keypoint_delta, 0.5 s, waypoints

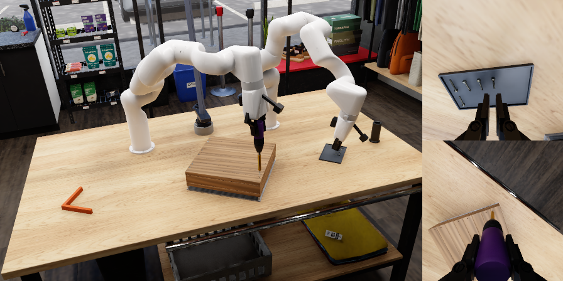R 127 639 1221, 10 99 -8, -62 0 -78, 36. L 506 888 1490, -17 98 12, -56 0 -83, 9. Camera 946, -3 49 87, 100 6 0

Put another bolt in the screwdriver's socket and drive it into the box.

R500505498478500472523500529 L500500500497500496502500504
